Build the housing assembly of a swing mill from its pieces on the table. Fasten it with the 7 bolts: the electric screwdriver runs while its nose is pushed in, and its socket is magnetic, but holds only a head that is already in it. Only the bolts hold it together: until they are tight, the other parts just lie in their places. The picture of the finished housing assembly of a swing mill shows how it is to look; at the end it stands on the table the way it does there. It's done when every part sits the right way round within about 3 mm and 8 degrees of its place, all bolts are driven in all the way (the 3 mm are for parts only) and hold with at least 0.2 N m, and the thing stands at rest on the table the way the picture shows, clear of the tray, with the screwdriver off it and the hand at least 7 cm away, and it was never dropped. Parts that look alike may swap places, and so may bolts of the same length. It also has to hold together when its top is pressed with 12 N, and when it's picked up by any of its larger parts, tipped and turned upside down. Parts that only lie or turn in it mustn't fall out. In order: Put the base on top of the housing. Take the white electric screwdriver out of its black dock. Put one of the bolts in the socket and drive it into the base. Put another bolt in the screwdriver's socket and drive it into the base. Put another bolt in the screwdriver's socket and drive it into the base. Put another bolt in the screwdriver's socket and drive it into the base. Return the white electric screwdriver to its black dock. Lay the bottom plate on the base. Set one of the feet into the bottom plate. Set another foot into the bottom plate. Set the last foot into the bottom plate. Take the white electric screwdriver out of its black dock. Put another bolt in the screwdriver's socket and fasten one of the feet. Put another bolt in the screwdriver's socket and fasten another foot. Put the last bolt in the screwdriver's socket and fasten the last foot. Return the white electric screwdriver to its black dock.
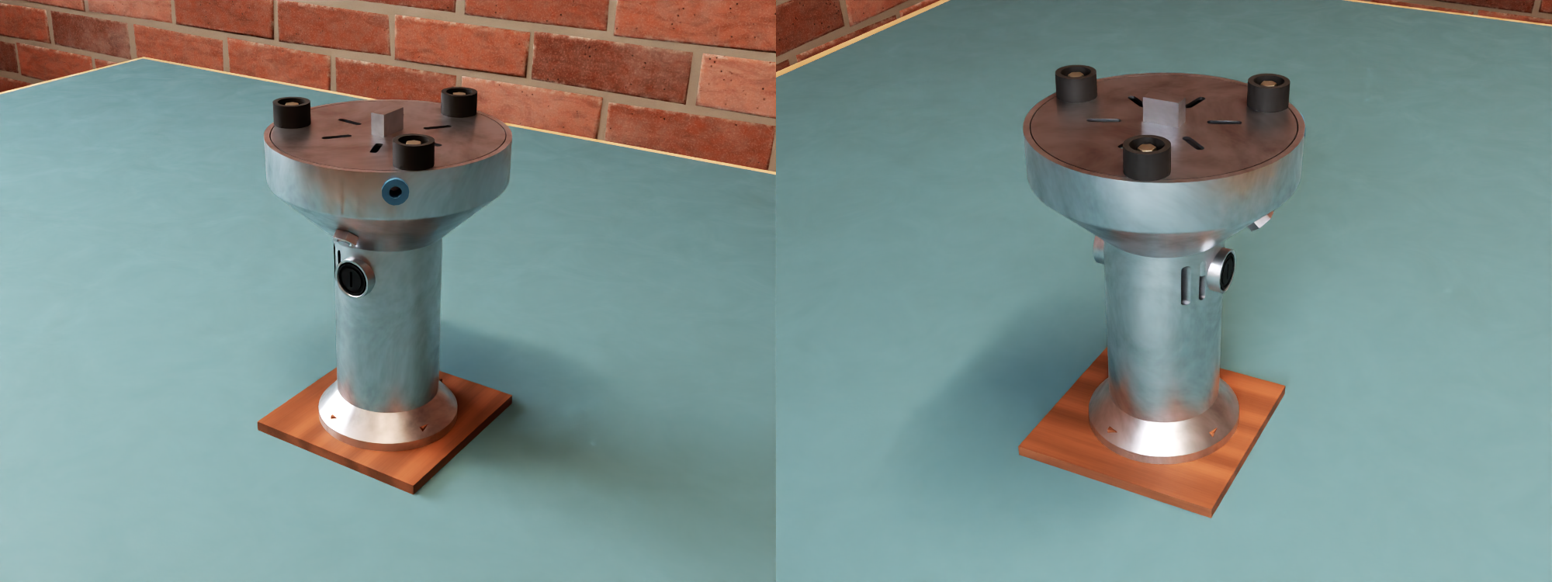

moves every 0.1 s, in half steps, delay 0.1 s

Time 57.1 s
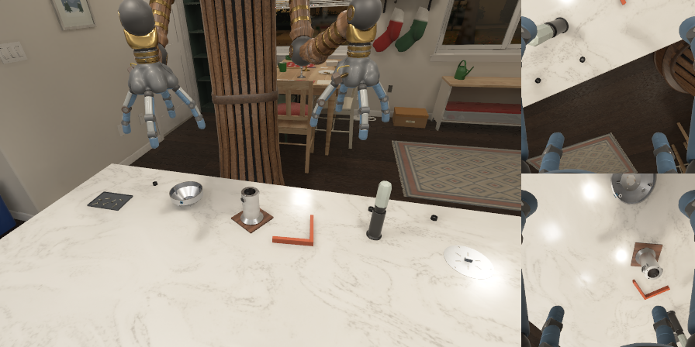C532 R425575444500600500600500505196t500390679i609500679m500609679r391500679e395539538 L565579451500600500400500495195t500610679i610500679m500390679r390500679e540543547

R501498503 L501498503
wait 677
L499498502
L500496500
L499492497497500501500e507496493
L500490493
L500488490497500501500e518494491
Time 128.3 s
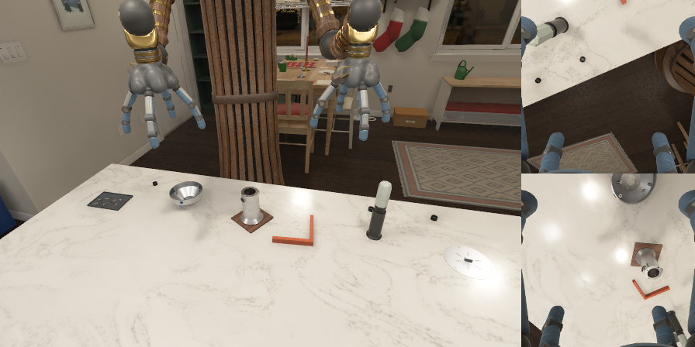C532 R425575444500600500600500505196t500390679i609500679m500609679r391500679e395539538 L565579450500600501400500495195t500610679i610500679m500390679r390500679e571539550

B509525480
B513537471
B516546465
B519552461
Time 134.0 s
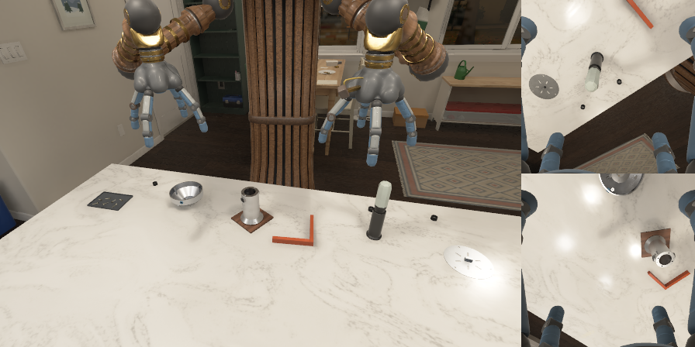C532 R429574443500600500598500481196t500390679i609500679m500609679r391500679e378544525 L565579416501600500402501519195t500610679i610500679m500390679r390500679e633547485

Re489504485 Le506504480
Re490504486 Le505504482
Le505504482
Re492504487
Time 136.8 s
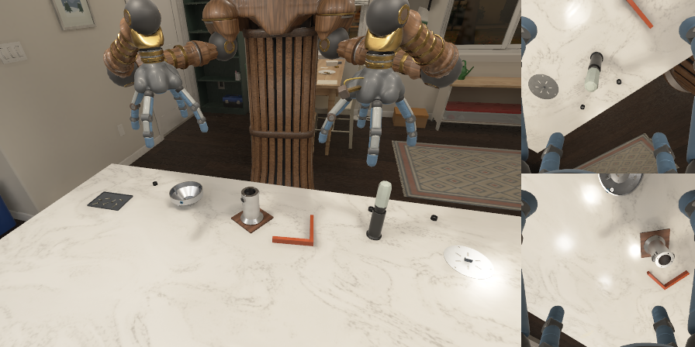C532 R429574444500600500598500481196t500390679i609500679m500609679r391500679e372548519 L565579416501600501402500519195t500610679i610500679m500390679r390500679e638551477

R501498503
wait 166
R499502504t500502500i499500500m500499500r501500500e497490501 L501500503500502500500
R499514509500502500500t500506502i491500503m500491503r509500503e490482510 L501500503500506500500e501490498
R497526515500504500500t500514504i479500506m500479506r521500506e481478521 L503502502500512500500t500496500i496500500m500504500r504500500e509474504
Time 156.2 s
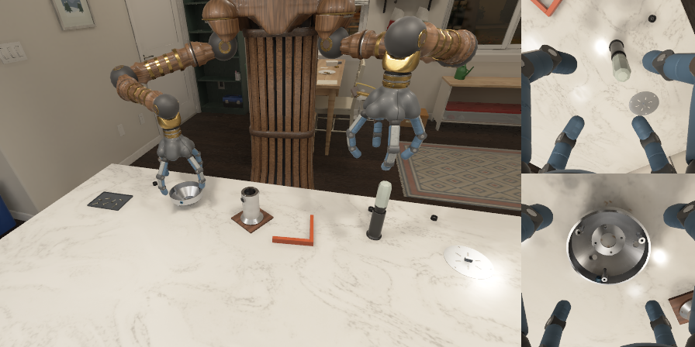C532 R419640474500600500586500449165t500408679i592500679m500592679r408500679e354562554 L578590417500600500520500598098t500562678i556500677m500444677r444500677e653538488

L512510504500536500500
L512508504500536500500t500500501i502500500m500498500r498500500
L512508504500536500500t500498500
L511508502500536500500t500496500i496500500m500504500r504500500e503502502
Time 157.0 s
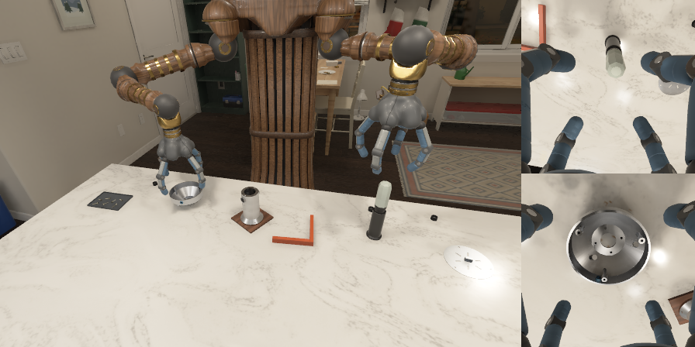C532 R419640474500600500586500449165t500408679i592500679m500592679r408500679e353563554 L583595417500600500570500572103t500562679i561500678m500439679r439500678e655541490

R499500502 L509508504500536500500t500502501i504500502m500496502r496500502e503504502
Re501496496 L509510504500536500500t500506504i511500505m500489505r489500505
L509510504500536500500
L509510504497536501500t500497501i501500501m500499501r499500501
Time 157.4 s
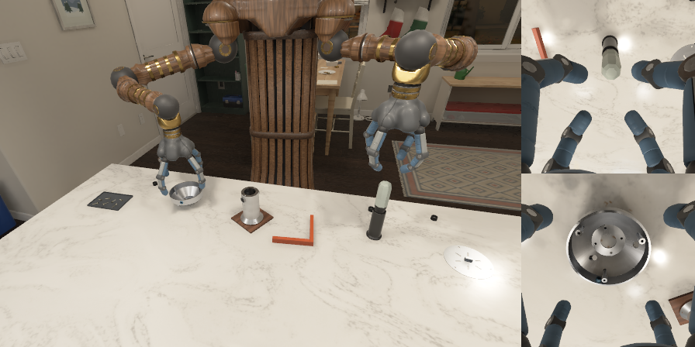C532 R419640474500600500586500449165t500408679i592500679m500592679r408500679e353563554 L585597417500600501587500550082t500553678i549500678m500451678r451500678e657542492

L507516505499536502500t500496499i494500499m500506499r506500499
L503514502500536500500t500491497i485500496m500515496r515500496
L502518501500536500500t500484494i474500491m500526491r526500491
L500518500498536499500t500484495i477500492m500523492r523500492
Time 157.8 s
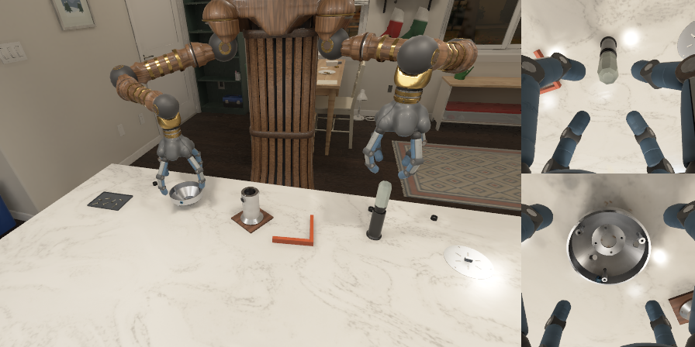C532 R419640474500600500586500449165t500408679i592500679m500592679r408500679e353562554 L587600418500600500597500524075t500549678i546500678m500454678r454500678e658544493

L502518501498536499500t500482494i476500490m500524490r524500490
L501516503500536500500t500490497i487500496m500513496r513500496e496504495
Re502502497 L501514503500532500500t500492499i492500499m500508499r508500499
L499510502500526500500t500513507i523500511m500477511r477500511e495506497
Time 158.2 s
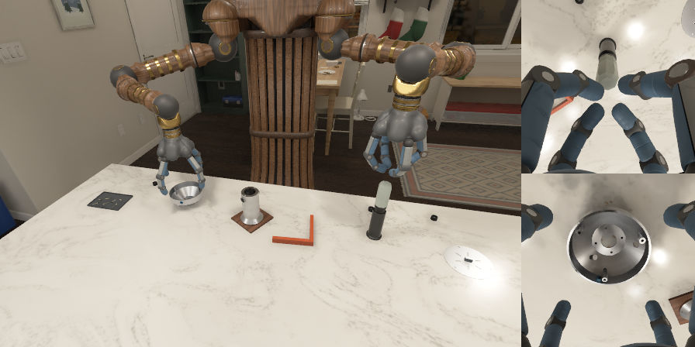C532 R419640474500600500586500449165t500408679i592500679m500592679r408500679e353563554 L587605417500600500600500496026t500528671i518500667m500482667r482500667e658546493

L499504502500518500500t500514508i524500511m500476511r476500511
L498510503500510500500
hold
Lt500501500
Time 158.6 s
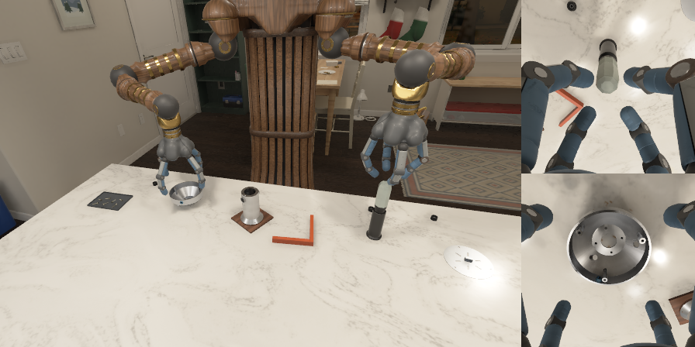C532 R419640474500600500586500449165t500408679i592500679m500592679r408500679e353562554 L587607417500600500598500481058t500539679i538500678m500462678r462500678e657547493

R501498503 L501496503
hold
hold
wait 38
R501502503
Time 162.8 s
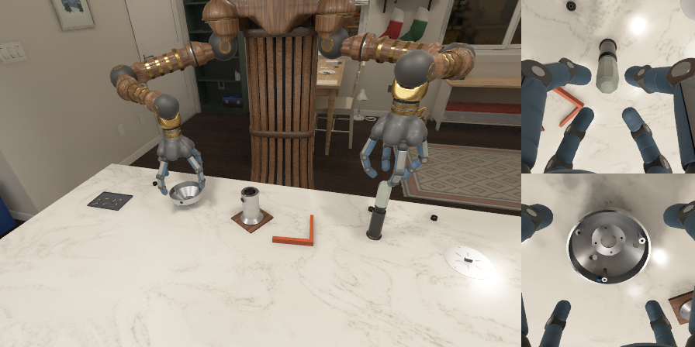C532 R419640474500600500586500449165t500408679i592500679m500592679r408500679e353562554 L587607417500600500598500481061t500540679i540500679m500460679r460500679e658547493

R502512501
R501526498
R501540498
R500546500t500501500i497500500m500497500r503500500
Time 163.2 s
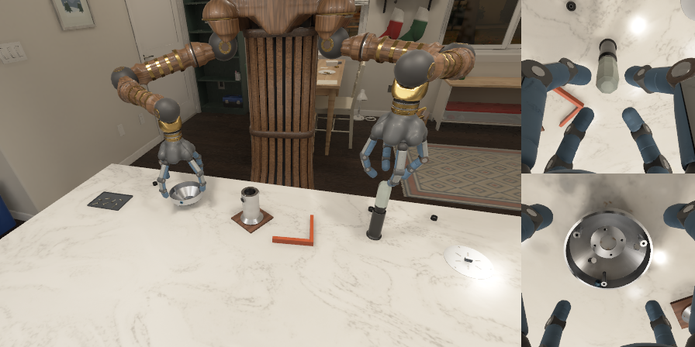C532 R420644473500600500586500449165t500408679i592500679m500592679r408500679e354564554 L587607417500600500598500481061t500540679i540500679m500460679r460500679e658547493

R499542502t500503500i495500500m500495500r505500500
R498534503
R499526502t500503500i495500500m500495500r505500500
R500520500t500503500
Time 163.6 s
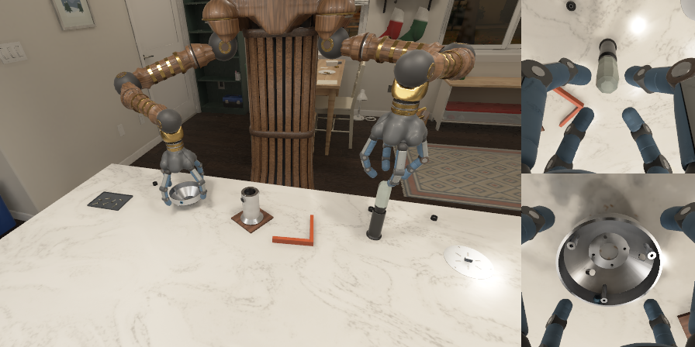C532 R419653473500600500586500449158t500411679i588500679m500588679r412500679e355569554 L587607417500600500598500481061t500540679i540500679m500460679r460500679e658547493

R500510500
Rt500503500
Ri495500500m500495500r505500500
Rt500508500i485500500m500485500r515500500
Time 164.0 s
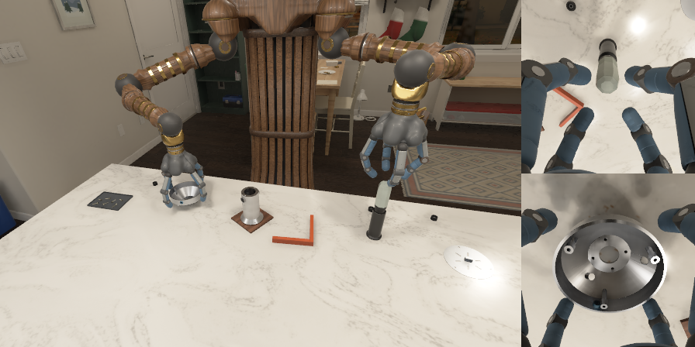C532 R419655473500600500586500449152t500414679i585500679m500585679r415500679e356571554 L587607417500600500598500481061t500540679i540500679m500460679r460500679e658547493

Rt500515500i477500499m500477499r523500499
Rt500499500i505500500m500505500r495500500
Ri512500500
Rt500496500i501501500m500501500r500501500
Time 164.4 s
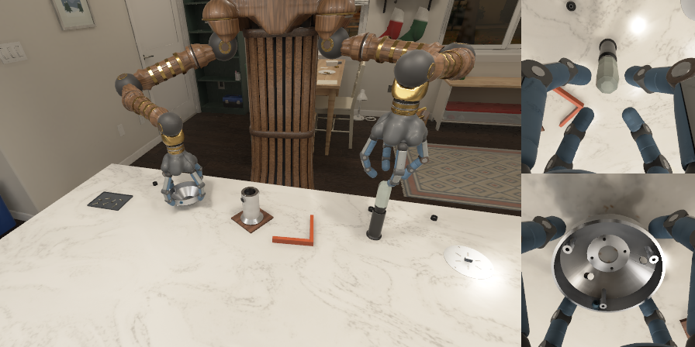C532 R419655473500600500586500449136t500421679i577499679m500576679r424500679e356571555 L587607417500600500598500481061t500540679i540500679m500460679r460500679e658547493

Rt500507500i501500500m500501500r499500500
Rt500514500i501500500m500501500r499500500
Rt500506500i495500500m500495500r505500500
Rt500510499i481500499m500481499r519500499
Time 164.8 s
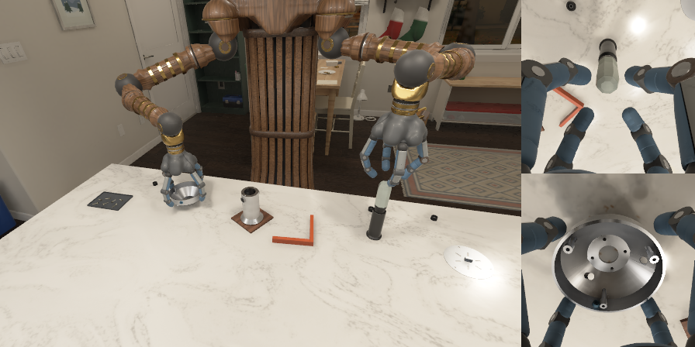C532 R419655473500600500586500449135t500427679i581500679m500581679r420500679e356571555 L587607417500600500598500481061t500540679i540500679m500460679r460500679e658547493

Rt500519497i466500495m500466495r534500495
Rt500524496i464500493m500464493r535500493
Ri466500494m500467494
Rt500521497i470500495m500470495r529500495
Rt500518497i473500496m500474496r526500496
Rt500516498i476500497m500477497r523500497
Rt500514498i478500497m500479497r521500497
Ri479500498m501480498r520500498
Rt500513499i480500498m501481498r519500498
hold
hold
Rt500514499i479500498m500480498
Rr520500497
Rt500515498m500479497
hold
hold
Rt500514498i478499497
hold
Ri479499498m501480498
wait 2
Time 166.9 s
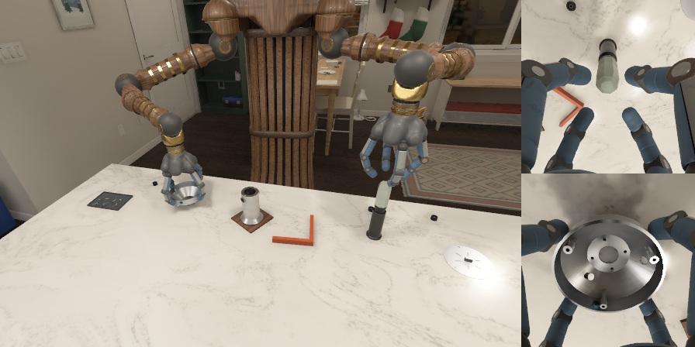C532 R419655473500600500586500449124t500428679i573499679m500572679r429500679e356571555 L587607417500600500598500481061t500540679i540500679m500460679r460500679e658547493

hold
Rr519499498
hold
hold
hold
Rm500480498
hold
hold
hold
Rr520499497
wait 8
Rr520498498
hold
R499486502
R500470500500502500500i479499497
R507448497i478499497m500479497r520499497e497472483
R519432494
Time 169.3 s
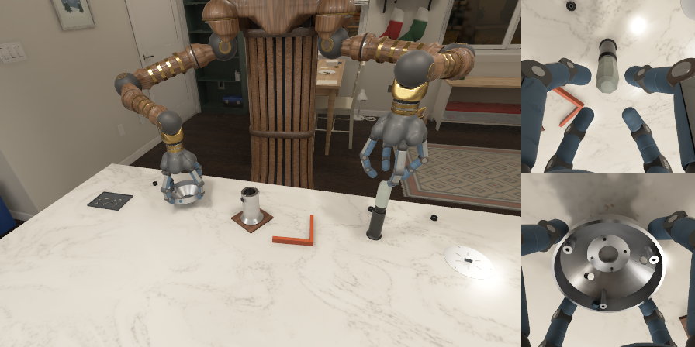C532 R419652473500600500586500448124t500428679i573499679m500571679r429499679e355570554 L587607417500600500598500481061t500540679i540500679m500460679r460500679e658547493

R544428482500502500500
R569436470500504500500
R583448465500504500500i479498497m501480497e538480414
R588458461500504500500
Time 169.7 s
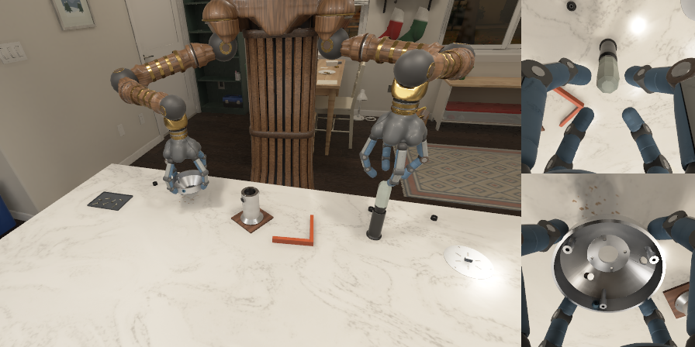C532 R428638469500600500585500447124t500428679i573499679m500571679r429499679e357564545 L587607418500600500598500481061t500540679i540500679m500460679r460500679e658548493

R589460459500504500500
R593458460500504500500e556486412
R591456463498504499500
R590456465498504499500
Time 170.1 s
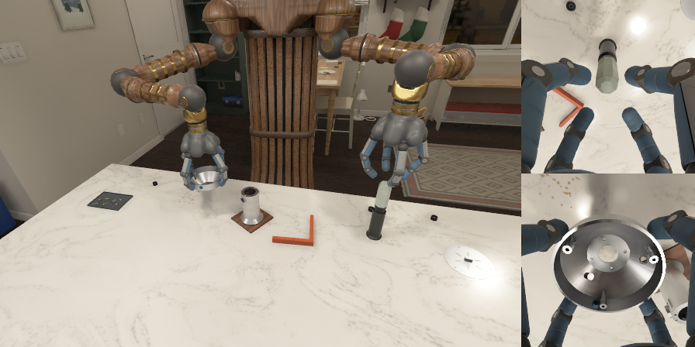C532 R448629460499600500583501444124t500428679i573499679m500571679r429499679e368560526 L587607417500600500598500481061t500540679i540500679m500460679r460500679e658547493

R585454464e561478426
R581450464498504499500
R579454463498504499500
R578462461498504499500e569478438
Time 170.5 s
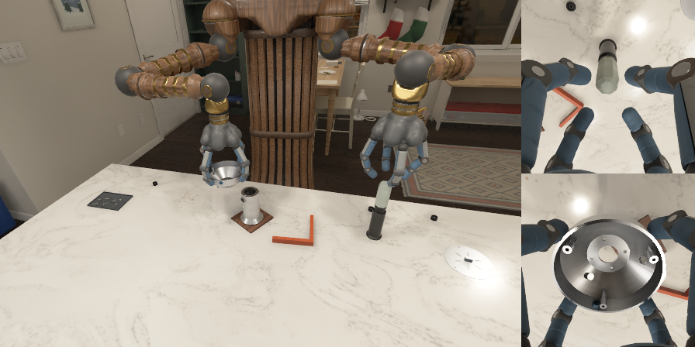C532 R467620451499600500581500441124t500428679i573499679m500571679r429499679e381555510 L587607417500600500598500481061t500540679i540500679m500460679r460500679e658548493

R571476464m500481498r520498498 Le496496495
R559488470498502499500
R534504482i479499498
R509518497
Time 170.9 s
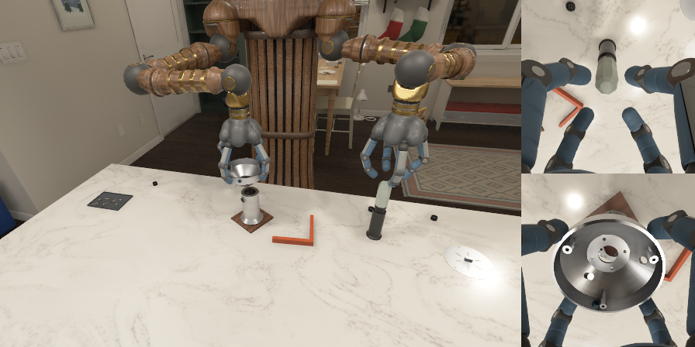C532 R483614443499600500579501439124t500428679i572499679m500571679r429499679e395551499 L587607417500600500598500481061t500540679i540500679m500460679r460500679e658547493

R498516503r520498497
hold
hold
hold
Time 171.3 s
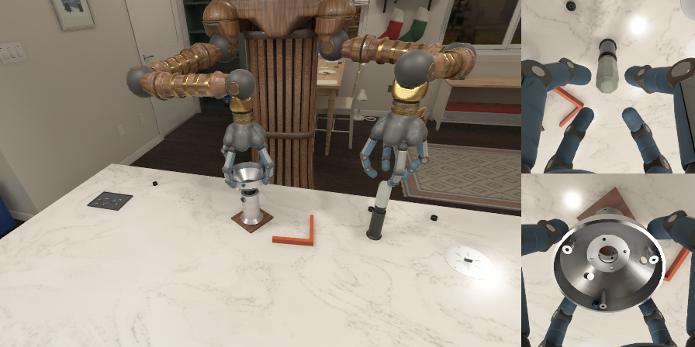C532 R484618442500600500579500439124t500428679i572499679m500571679r429499679e396553498 L587607417500600500598500481061t500540679i540500679m500460679r460500679e658547493

hold
hold
hold
hold
hold
hold
Ri479498497
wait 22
Rm500480498
hold
hold
hold
Ri479498497
Rt500516498r521498497
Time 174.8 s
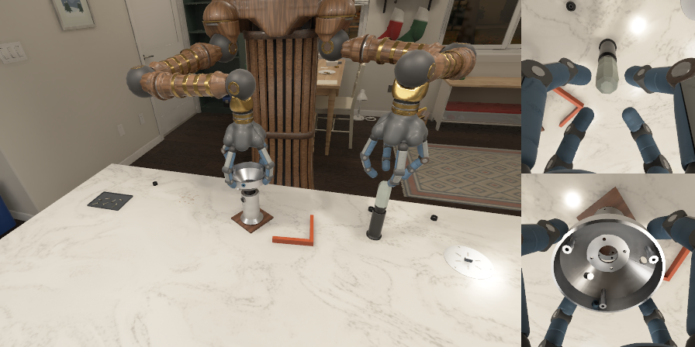C532 R485617442500600500579500439124t500427679i573498679m500570679r429498679e396553498 L587607417500600500598500481061t500540679i540500679m500460679r460500679e658547493

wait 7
Rt500515499i479497498
Rr520498497
hold
Rt500517498i477498497m500479497r522498497
Rt500519498i475498497m500478497r524498496
hold
R499498504
R499506504
R501514503
R501516503t500518498i476498497
R502516504r523498497
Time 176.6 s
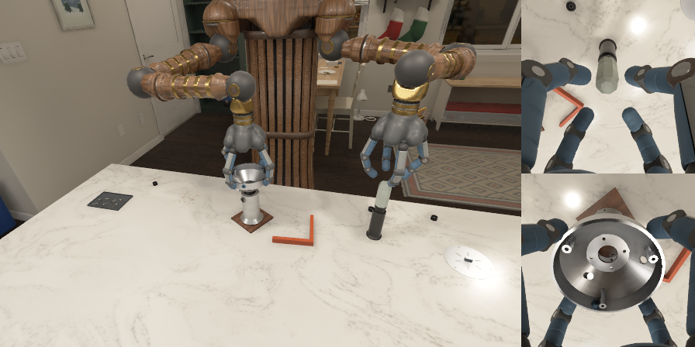C532 R485619442500600500579500439124t500427679i572498679m500570679r429498679e396555498 L587607417500600500598500481061t500540679i540500679m500460679r460500679e658547493

R499514504m500479497
R498510503
hold
hold
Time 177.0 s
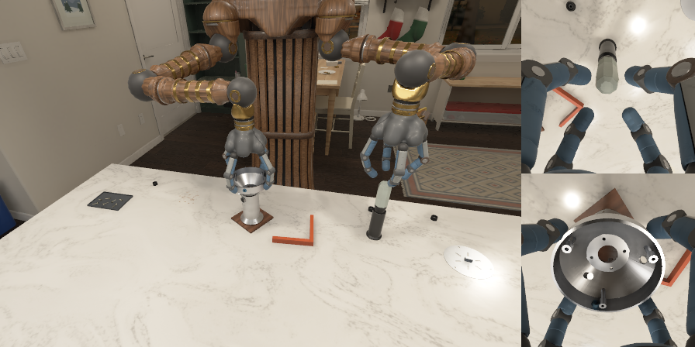C532 R485623442500600500579500439124t500427679i572498679m500570679r429498679e397557498 L587607417500600500598500481061t500540679i540500679m500460679r460500679e658547493

hold
hold
Rr523498496
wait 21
R501498503
R499500502
R499502502502498501500
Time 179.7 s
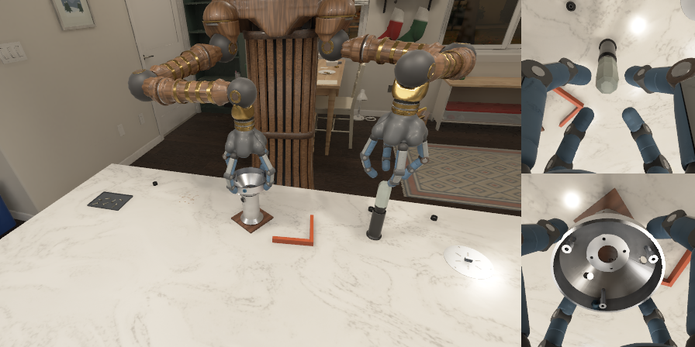C532 R485623442500600500579500439124t500427679i572498679m500570679r429498679e397557498 L587607417500600500598500481061t500540679i540500679m500460679r460500679e658547493

R498502503
R498502503r523497497
hold
hold
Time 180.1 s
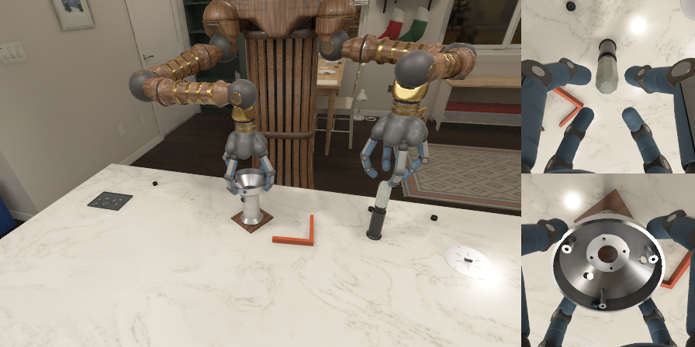C532 R485624442499600500580501440124t500427679i572498679m500570679r429498679e397557498 L587607417500600500598500481061t500540679i540500679m500460679r460500679e658547493

hold
hold
hold
hold
hold
hold
hold
hold
hold
hold
Ri476497497
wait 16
R499500502t500516498i480497497m501482497r520498497
Rt500506499i491499499m500492499r508499499
Rt500499500i500501500m500501500r499500500
Rt500499500i501500500m500501500r499500500
Rt500499500i502500500m500502500r499500500
Rt500498500i502500500m500502500r498500500
Rt500496500i504500500m500505500r495500500
Rt500490500i509501500m500511500r489501500
Rt500487500i514501500m500516500r485502500
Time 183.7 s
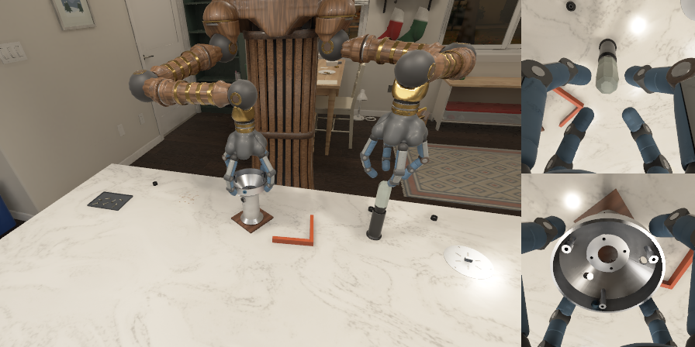C532 R485624442499600500580501440132t500423679i576498679m500574679r426498679e397557498 L587607417500600500598500481061t500540679i540500679m500460679r460500679e658547493

Ri511502500
hold
hold
hold
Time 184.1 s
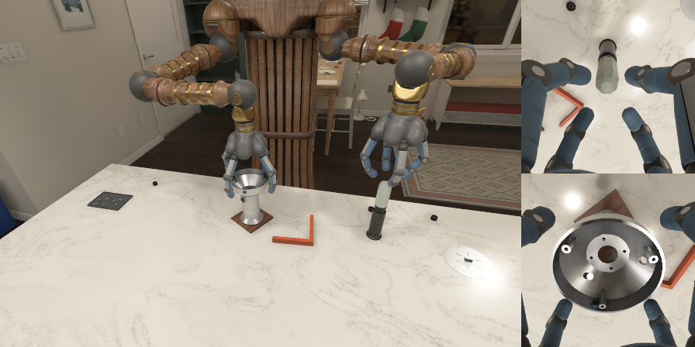C532 R485624442499600500580501440159t500410679i589500679m500589679r411500679e397557498 L587607417500600500598500481061t500540679i540500679m500460679r460500679e658547493

hold
hold
R498488503
R498472503
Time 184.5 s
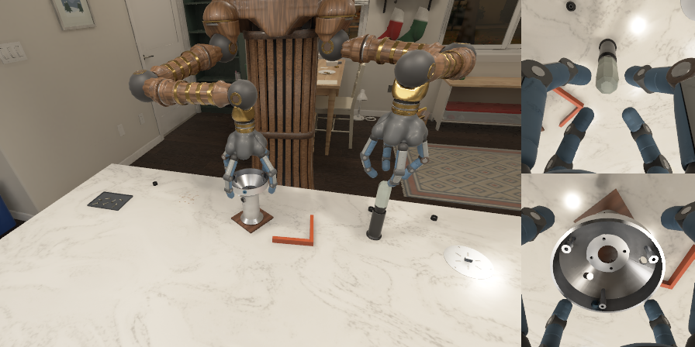C532 R485624442499600500580501440160t500410679i589500679m500589679r411500679e397557498 L587607417500600500598500481061t500540679i540500679m500460679r460500679e658547493

R498452503e501474496
R499436504
R498430503
R498432503e503464495
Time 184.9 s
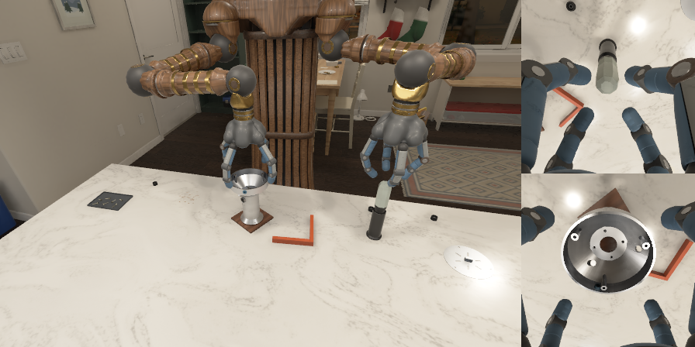C532 R485613443499600500580501440160t500410679i589500679m500589679r411500679e397552498 L587607417500600500598500481061t500540679i540500679m500460679r460500679e658547493

R499448502
R499464502
R498482503
R498492503
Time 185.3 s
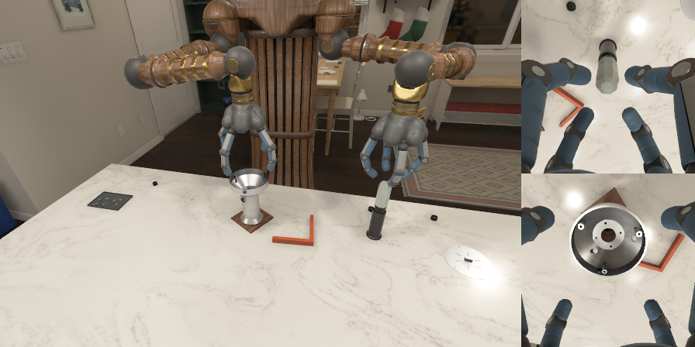C532 R485603443499600500580500440160t500410679i589500679m500589679r411500679e397546497 L587607417500600500598500481061t500540679i540500679m500460679r460500679e658547493

hold
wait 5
Rt500498500i506500500m500502500r494500500
Rt500493501i519500498m500508501r481500498
Rt500489501i537500491m500514501r462500491
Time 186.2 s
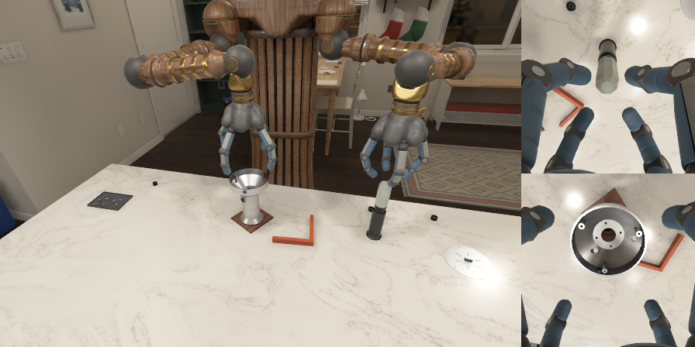C532 R485603443499600500580501440162t500409679i592500679m500590679r408500679e397546497 L587607417500600500598500481061t500540679i540500679m500460679r460500679e658547493

Rt500484500i548500480m500517500r456500483
Rt500490500i535500483m500512499r466500483
Rt500494500i519500487r480500487
Rt500496500i508500494r490500492
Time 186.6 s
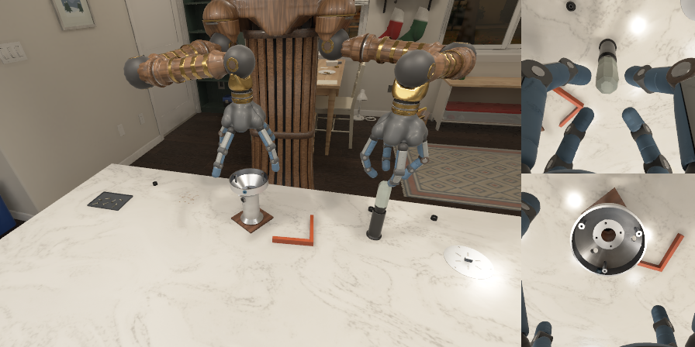C532 R485603443499600500580501440196t500393679i638500663m500608679r364500665e397546497 L587607417500600500598500481061t500540679i540500679m500460679r460500679e658547493

Rt500498499r495500496
hold
hold
hold
hold
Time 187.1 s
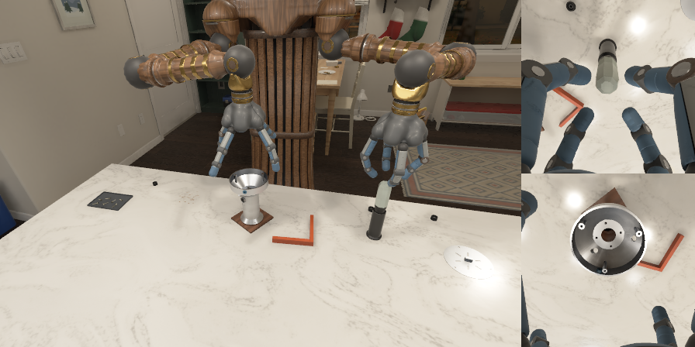C532 R485603443499600500580501440196t500391679i645500658m500609679r354500657e397546497 L587607417500600500598500481061t500540679i540500679m500460679r460500679e658547493

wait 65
R489500505500504500500
R474504509500508500500t500503500m500498500
R455508513498512499500t500506500m500495500
R438512516498514499500t500507500m500493500e456510533
R423518520500520500500m500494500
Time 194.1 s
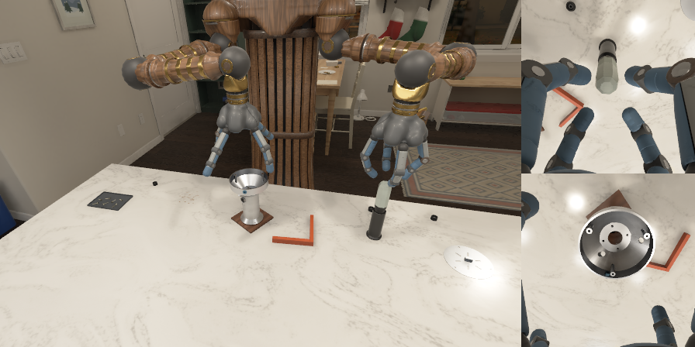C532 R480604444500600500577500436194t500394679i645500658m500607679r354500657e393547500 L587607417500600500598500481061t500540679i540500679m500460679r460500679e658547493

R415524524500524500500t500504500m500494500
R410526525501526498500t500508500m500491500e441520554
R405524524501526498500t500509500m500489500
R404522523502524501500t500508500m500489500
